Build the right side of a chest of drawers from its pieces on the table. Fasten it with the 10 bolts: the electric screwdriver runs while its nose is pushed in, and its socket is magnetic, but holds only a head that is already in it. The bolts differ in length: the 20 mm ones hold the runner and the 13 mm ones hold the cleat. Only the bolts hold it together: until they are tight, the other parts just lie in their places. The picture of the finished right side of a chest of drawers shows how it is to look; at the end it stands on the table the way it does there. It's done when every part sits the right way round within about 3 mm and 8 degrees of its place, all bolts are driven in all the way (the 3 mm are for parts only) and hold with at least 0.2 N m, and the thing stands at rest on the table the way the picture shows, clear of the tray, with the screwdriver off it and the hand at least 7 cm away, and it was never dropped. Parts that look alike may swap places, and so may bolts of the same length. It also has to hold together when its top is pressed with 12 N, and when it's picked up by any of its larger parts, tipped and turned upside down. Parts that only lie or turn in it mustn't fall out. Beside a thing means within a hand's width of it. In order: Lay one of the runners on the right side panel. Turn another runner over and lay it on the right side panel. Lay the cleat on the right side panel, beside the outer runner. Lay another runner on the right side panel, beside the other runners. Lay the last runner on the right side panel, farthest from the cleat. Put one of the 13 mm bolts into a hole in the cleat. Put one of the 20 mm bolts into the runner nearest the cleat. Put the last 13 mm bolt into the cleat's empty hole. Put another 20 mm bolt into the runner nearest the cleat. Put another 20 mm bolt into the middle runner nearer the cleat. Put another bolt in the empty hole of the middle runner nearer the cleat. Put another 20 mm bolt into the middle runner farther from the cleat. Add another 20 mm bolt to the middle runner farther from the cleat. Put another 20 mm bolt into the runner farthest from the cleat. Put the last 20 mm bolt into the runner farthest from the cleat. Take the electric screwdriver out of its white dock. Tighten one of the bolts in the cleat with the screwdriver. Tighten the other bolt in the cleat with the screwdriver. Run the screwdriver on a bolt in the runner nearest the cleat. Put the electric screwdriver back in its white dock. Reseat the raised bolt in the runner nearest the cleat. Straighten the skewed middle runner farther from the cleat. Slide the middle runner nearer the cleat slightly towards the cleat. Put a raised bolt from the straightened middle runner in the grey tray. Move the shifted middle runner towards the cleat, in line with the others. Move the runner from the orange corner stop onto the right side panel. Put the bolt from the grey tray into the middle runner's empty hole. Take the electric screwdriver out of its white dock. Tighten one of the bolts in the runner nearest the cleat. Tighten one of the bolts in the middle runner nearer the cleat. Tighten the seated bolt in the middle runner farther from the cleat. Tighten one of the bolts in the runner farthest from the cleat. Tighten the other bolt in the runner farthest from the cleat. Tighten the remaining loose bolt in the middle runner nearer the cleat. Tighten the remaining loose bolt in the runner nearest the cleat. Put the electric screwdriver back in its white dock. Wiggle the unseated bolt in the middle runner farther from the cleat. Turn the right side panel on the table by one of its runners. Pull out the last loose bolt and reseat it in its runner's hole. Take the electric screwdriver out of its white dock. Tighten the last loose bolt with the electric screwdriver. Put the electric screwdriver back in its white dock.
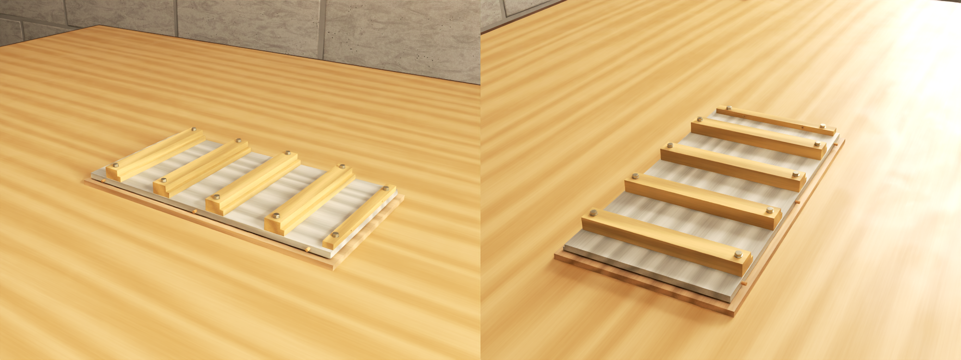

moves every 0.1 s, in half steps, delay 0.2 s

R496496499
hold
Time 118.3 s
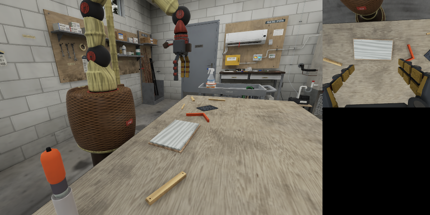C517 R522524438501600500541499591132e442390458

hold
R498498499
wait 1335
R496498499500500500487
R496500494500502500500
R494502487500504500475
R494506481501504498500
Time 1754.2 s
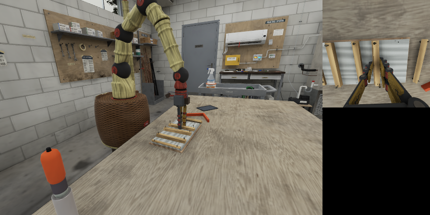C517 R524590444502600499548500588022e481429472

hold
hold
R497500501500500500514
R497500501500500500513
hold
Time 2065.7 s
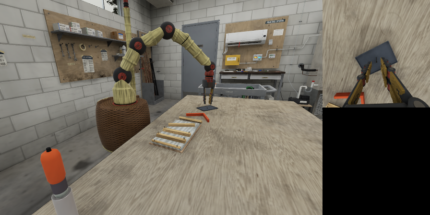C517 R591583542500600499600500499030e508451524

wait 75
R498492499
R497488497501500498505
R490480488501498498500
R480476475500496500509
R469470458500492500500
R457468443500486500503
R448468429500482500500
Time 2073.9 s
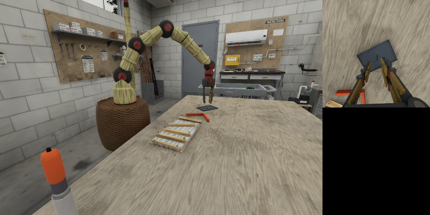C517 R589580539501600499600499501037e506448522

R442470422499480502500
R440476417499472502500
R438484416499464502500
R438490416497456501500
R437492418498448499500
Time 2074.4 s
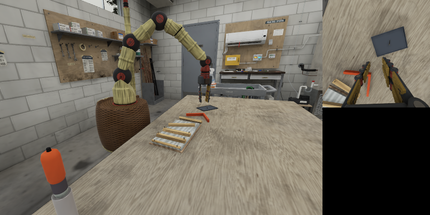C517 R576573521501600500598499519040e494438513

R437496418499442502500
R438498416499440502500
R438498416497440501500
R438498416497440501500
R438498414497442501500
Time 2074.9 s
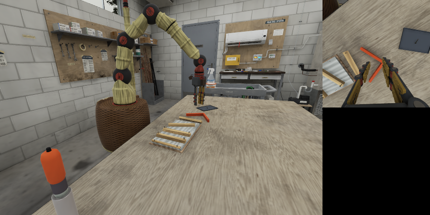C517 R560573498502600501578498562040e483431503

R440500415497444501500
R440504415498450499500e483490466
R436508416499456502500
R436510416499466502500
R439514419497474501500
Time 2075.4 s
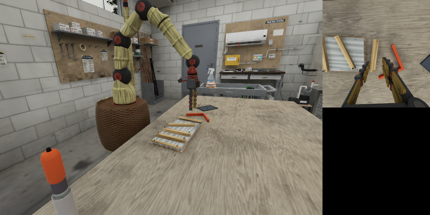C517 R544573476502600501537498593040e474427494

R443512425497480501500
R450512436497484501500
R461510451497490501500
R474508467497494501500
R488504481
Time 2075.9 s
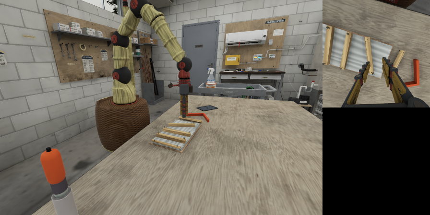C517 R529577455502600501514498599040e469427486

hold
R498496499
R497496501
hold
hold
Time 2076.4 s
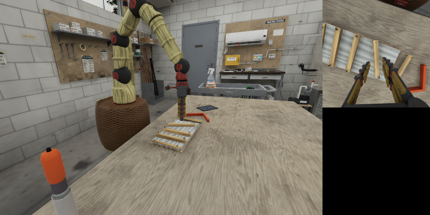C517 R525579451501600501511499599040e469428484

hold
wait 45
R498502499
R498508499
R498518499
R498526499
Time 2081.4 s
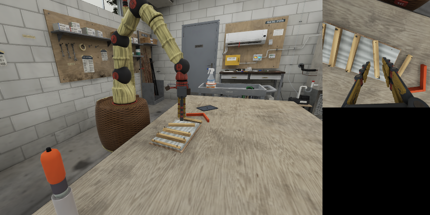C517 R525579451501600500511500599040e469428483

R498530499
R500530500
R500522500501498498500
R500514500
R498508499
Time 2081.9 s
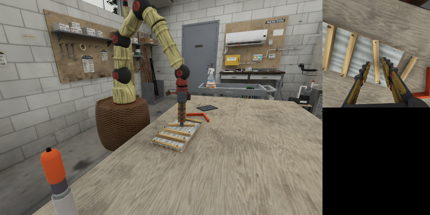C517 R526587451501600501511499599040e474431481

R498504499
R498500499
hold
R497498501500500500477
hold
hold
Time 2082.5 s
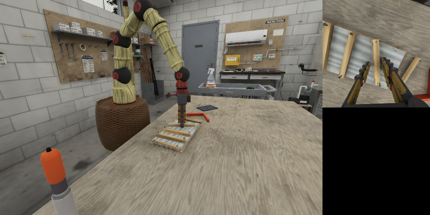C517 R526589451501600501510499599040e475433480

hold
hold
hold
hold
hold
hold
